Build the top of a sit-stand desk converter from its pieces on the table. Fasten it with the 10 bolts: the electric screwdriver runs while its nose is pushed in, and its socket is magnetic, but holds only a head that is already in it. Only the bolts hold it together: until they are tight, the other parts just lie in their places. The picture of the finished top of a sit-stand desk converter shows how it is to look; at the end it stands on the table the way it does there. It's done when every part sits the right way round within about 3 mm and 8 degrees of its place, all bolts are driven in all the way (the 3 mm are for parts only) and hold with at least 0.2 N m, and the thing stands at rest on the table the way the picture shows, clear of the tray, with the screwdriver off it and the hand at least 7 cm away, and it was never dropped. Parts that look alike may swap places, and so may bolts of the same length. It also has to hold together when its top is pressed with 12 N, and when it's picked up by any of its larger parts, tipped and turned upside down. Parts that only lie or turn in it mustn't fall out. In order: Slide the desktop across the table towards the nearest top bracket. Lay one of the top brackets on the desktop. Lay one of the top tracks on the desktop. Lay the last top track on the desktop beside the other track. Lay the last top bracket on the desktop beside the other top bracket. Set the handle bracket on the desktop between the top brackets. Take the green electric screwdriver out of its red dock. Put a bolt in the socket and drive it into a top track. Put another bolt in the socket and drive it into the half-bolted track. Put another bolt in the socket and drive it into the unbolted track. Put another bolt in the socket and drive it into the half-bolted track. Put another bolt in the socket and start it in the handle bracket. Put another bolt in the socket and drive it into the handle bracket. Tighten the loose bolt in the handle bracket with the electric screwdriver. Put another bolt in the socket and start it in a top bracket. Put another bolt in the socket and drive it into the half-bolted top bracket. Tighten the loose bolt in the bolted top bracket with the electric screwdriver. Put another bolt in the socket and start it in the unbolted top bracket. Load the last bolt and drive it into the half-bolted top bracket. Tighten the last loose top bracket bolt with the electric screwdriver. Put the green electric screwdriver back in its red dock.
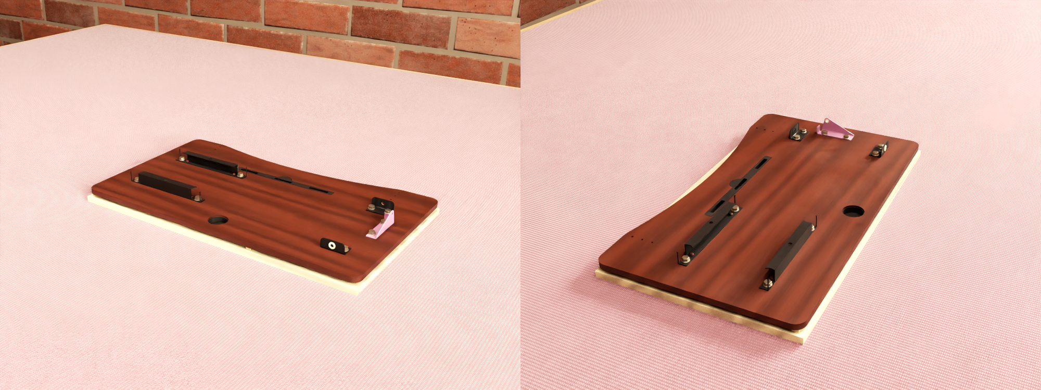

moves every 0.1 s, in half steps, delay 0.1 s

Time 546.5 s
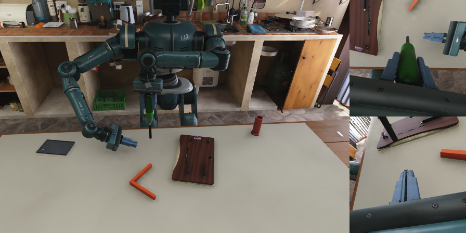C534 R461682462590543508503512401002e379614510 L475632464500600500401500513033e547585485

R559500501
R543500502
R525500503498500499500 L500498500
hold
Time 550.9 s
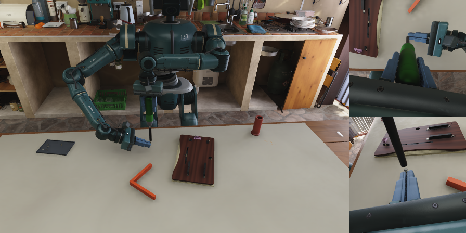C534 R475681462591540508509499400002e384619506 L475635462500600500401500512033e546586485

L500506500
L500506500
L498504499
hold
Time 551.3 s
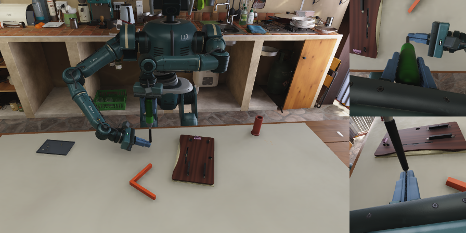C534 R475681462591540508509499400002e384619506 L475637462500600500401500513033e546587485

R500498500 L502498501
hold
hold
L500498500
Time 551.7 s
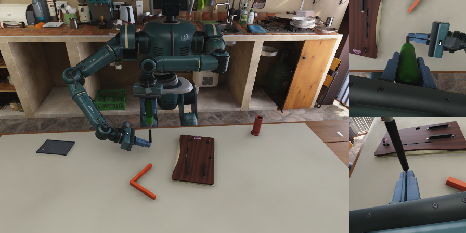C534 R475681462591540508509499400002e384619506 L475637462500600500401500513033e547587485

hold
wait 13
L500500500500494500500
L500500500500478500500
L500500500500466500500
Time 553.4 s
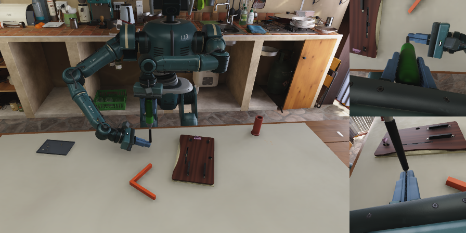C534 R475681462591540508509499400002e384619506 L475637462500600500400500509033e547587485

L499500502500462500500
L499500502500462500500
L499500502500462500500
L497500500500462500500
